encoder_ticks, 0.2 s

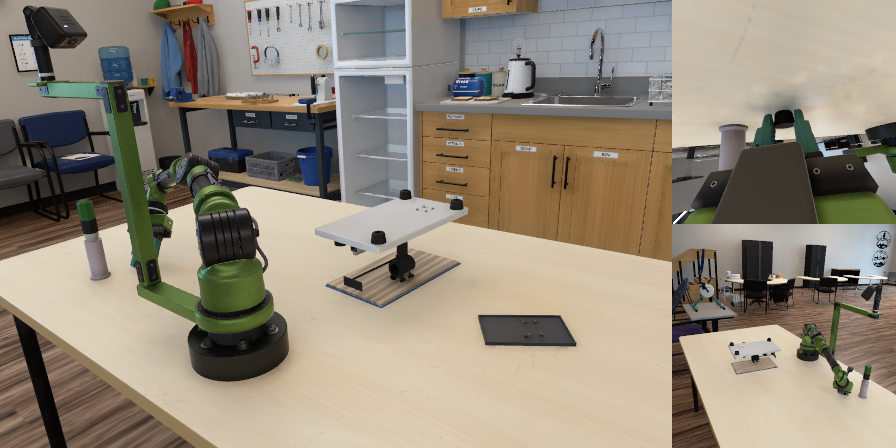R joints -59 77 32 36 -48 125 2, 102 492 780, -56 -32 -77, 50 -87 0, 29. Camera -481 -666 1258, 71 63 -32, 65 -76 -6
1377,2929,2412,2455,1501,3465,2074,29

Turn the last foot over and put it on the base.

1379,2925,2413,2461,1504,3458,2079,1
